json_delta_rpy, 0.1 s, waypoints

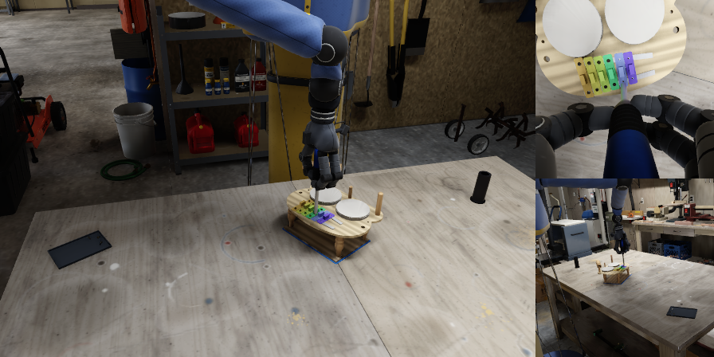R 648 191 207, 5 -1 -100, 74 67 3, 10, tips 0 -18 157, 15 15 159, -15 13 159. Base. Camera 1640 344 793, -83 -24 -50, -28 96 0

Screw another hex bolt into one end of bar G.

{"arm": {"position": {"x": -0.5, "y": -0.8, "z": -6.7}, "rotation": {"roll": -0.4, "pitch": -0.1, "yaw": -0.4}, "grip": 0.00, "thumb": {"thumb_x": 0.0, "thumb_y": 14.8, "thumb_z": -9.8}, "index": {"index_x": 0.0, "index_y": -13.0, "index_z": -6.6}, "middle": {"middle_x": 0.0, "middle_y": -10.0, "middle_z": -5.6}}}
